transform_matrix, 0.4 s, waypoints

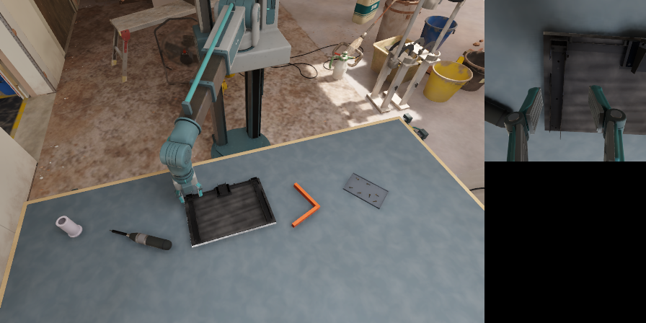R 666 -349 106, -1 0 -100, -11 99 0, 53. Base. Camera 1177 -277 909, -59 14 -79, 27 96 -3
matrix: -0.993 -0.114 -0.006 0.666 -0.114 0.993 0.000 -0.349 0.006 0.001 -1.000 0.106; gripper: 0.053
base: 0.000 0.000 0.000

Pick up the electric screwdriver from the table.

matrix: -0.917 0.399 -0.004 0.679 0.399 0.917 0.005 -0.401 0.005 0.003 -1.000 0.109; gripper: 0.058
